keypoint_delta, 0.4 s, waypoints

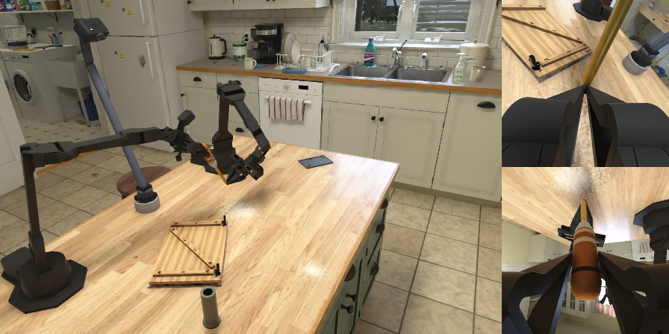R -190 509 1181, 67 57 48, -61 6 79, 31. L -117 660 1228, -72 56 -40, -62 -27 74, 2. Camera 784, -2 44 90, 100 5 0

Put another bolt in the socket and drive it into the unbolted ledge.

R499500501499500502505500495 L500498500505505497496496500
